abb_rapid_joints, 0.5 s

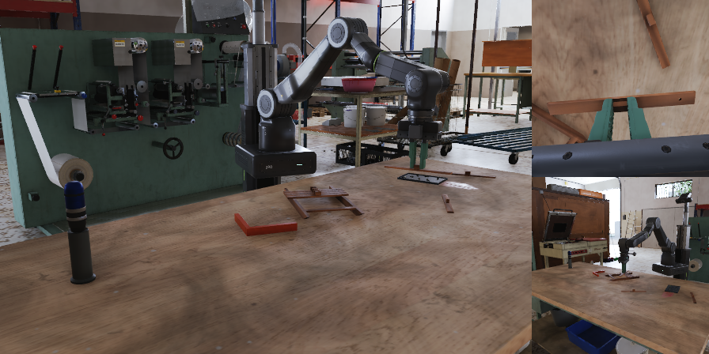R joints -21 62 44 0 74 74, 729 192 133, 0 0 -100, 80 60 0, 17. Torso joints 439. Base. Camera 1902 -624 420, -93 29 -23, 30 95 -1
MoveAbsJ [-21.4,62.1,43.7,0.0,73.7,74.2], vmax, fine, tool0;
g_MoveTo 16.6;
Set_torso [438.7];
Set_base [0.0,0.0,0.0];

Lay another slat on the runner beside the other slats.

MoveAbsJ [-17.0,50.1,70.3,-0.1,59.6,53.1], vmax, fine, tool0;
g_MoveTo 0.0;
